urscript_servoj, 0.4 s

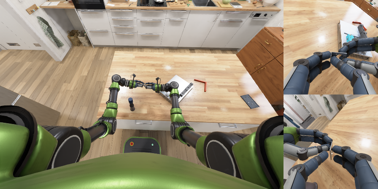R joints 2 13 78 88 -97 38, 600 -18 176, 45 79 -41, 66 -61 -44, 9, tips 0 -14 146, 12 12 146, -12 12 147. L joints 0 15 83 75 -97 43, 615 22 174, 46 -67 -58, -67 -69 27, 0, tips 0 7 145, 12 -8 146, -12 -7 147. Torso joints 647. Base. Camera 101 3 876, 50 2 -87, 4 -100 0
servoj([0.0361, 0.2263, 1.3545, 1.5410, -1.6847, 0.6551]) # right
rq_move(237) # right
set_thumb([0.000, -0.014, 0.146]) # right
set_index([0.012, 0.012, 0.146]) # right
set_middle([-0.012, 0.012, 0.147]) # right
servoj([-0.0004, 0.2623, 1.4443, 1.3051, -1.6869, 0.7531]) # left
rq_move(255) # left
set_thumb([0.000, 0.007, 0.145]) # left
set_index([0.012, -0.008, 0.146]) # left
set_middle([-0.012, -0.007, 0.147]) # left
set_torso([0.647])
set_base([0.000, 0.000, 0.0000])

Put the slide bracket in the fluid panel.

servoj([0.0367, 0.2270, 1.3548, 1.5412, -1.6856, 0.6562]) # right
rq_move(255) # right
set_thumb([0.000, -0.006, 0.146]) # right
set_index([0.012, 0.005, 0.147]) # right
set_middle([-0.012, 0.005, 0.147]) # right
set_thumb([0.000, 0.002, 0.143]) # left
set_index([0.012, -0.003, 0.145]) # left
set_middle([-0.012, -0.004, 0.145]) # left
set_base([0.000, 0.000, 0.0001])
